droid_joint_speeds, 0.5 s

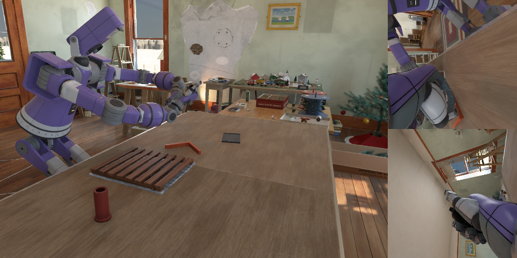R joints 98 7 -84 63 74 45 119, 634 153 1066, -9 63 77, 98 19 -4, 0, tips 67 95 79, 21 34 77, 6 29 63, -11 28 59. L joints 105 61 -77 89 131 -67 -143, 547 191 868, 56 -49 -67, 74 65 14, 0, tips 17 -41 106, 19 -51 108, 7 -45 63, -10 -43 56. Torso joints 328. Base. Camera 903 -1244 1237, -17 94 -29, 98 18 2

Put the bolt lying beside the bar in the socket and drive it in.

[0.00, 0.00, 0.00, 0.01, 0.00, 0.00, 0.00, 1.00, 0.000, 0.000, 0.000, 0.000, 0.000, 0.000, 0.000, 0.000, 0.000, 0.000, 0.000, 0.000, 0.02, -0.28, 0.07, -0.53, 0.00, -0.21, -0.16, 0.99, 0.000, 0.000, 0.000, 0.000, 0.000, 0.000, 0.000, 0.000, 0.000, 0.000, 0.000, 0.000, 0.000, 0.000, 0.000, 0.000]
